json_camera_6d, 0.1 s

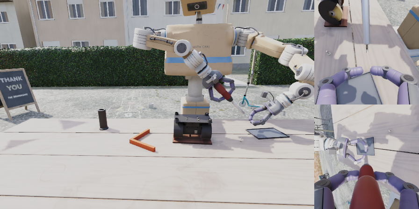R 327 -35 768, 71 69 15, -70 66 26, 23, tips 0 -20 130, 0 19 130. L 441 82 792, -67 60 44, 21 -41 88, 12, tips 0 15 130, 0 -14 130. Base. Camera 366, -2 -96 -28
{"right": {"position": [0.327, -0.035, 0.768], "rotation": [-0.080, 0.289, -0.954, -0.703, 0.662, 0.259], "gripper": 0.023, "thumb": [0.000, -0.020, 0.130], "index": [0.000, 0.019, 0.130]}, "left": {"position": [0.441, 0.082, 0.792], "rotation": [-0.713, -0.685, -0.149, 0.213, -0.415, 0.885], "gripper": 0.012, "thumb": [0.000, 0.015, 0.130], "index": [0.000, -0.014, 0.130]}, "base": [0.000, 0.000, 0.000]}

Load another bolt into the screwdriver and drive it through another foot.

{"right": {"position": [0.321, -0.036, 0.768], "rotation": [-0.080, 0.289, -0.954, -0.700, 0.665, 0.260], "gripper": 0.008, "thumb": [0.000, -0.007, 0.122], "index": [0.000, -0.003, 0.117]}, "left": {"position": [0.436, 0.081, 0.793], "rotation": [-0.716, -0.682, -0.147, 0.213, -0.415, 0.885], "gripper": 0.013, "thumb": [0.000, 0.014, 0.129], "index": [0.000, -0.014, 0.130]}, "base": [0.000, 0.000, 0.000]}
